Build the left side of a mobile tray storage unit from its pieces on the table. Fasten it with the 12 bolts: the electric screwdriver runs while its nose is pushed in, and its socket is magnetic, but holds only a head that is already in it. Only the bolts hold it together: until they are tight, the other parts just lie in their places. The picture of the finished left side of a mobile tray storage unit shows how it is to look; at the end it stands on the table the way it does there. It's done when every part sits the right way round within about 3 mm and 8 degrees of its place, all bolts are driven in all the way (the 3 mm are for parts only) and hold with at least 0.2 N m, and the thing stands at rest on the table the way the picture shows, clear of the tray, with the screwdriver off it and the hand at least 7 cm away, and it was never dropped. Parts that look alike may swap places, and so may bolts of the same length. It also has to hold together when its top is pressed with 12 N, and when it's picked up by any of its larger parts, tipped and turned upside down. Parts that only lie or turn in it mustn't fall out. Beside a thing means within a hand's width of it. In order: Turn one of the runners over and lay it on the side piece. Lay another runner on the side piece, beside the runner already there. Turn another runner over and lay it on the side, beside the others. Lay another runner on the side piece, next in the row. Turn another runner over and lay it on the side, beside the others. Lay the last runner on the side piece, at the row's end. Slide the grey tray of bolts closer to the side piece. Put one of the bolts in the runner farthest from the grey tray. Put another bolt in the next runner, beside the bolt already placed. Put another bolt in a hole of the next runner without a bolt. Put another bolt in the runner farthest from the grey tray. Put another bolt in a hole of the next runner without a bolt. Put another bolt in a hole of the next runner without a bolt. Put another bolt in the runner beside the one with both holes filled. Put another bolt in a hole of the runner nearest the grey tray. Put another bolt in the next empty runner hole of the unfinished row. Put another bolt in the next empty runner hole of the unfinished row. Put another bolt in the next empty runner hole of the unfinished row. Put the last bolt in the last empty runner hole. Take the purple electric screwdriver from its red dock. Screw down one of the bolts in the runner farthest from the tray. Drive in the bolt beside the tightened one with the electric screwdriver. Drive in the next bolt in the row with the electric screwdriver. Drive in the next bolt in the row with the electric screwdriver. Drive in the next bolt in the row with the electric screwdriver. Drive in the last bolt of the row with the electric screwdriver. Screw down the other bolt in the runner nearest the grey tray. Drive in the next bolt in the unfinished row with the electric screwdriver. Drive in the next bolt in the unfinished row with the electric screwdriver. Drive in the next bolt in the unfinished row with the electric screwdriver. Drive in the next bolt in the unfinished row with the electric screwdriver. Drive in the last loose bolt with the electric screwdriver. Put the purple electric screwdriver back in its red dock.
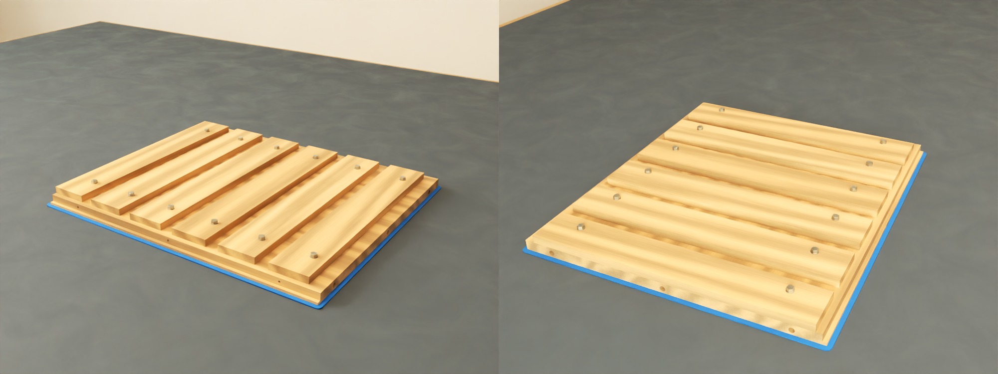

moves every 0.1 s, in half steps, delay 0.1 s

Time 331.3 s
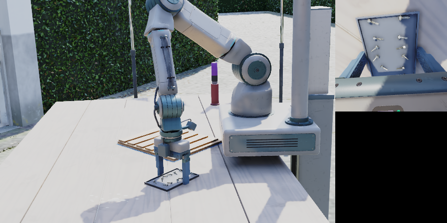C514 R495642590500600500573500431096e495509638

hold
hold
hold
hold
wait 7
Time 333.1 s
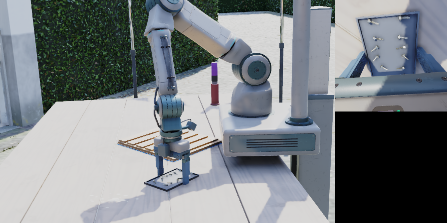C514 R495642590500600500573500431096e495509638

hold
hold
hold
hold
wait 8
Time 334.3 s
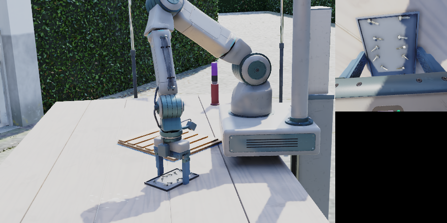C514 R495642590500600500573500431096e495509638

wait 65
R500498500500502500514
hold
hold
R500496502
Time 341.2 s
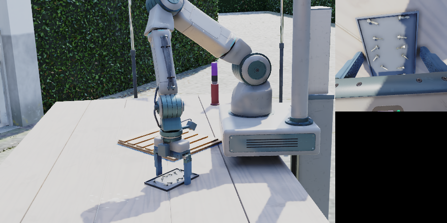C514 R495642590500600500572500431110e495509638

R500492502
R500488502
R500486500
R500480500
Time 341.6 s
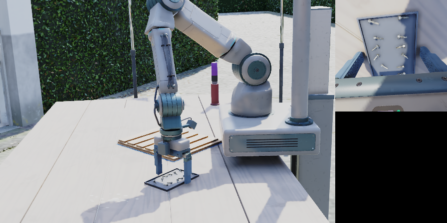C514 R495641590500600500572500431110e495508639

R500472500
R500456502
R500442502
R502430501
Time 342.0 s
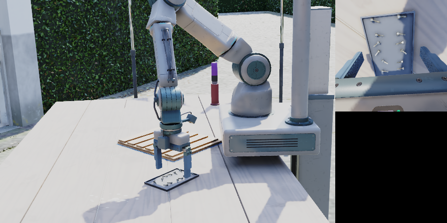C514 R495635590500600500572500431110e498505642

R504426499
R502434500e528468536
R500450500
R498472500
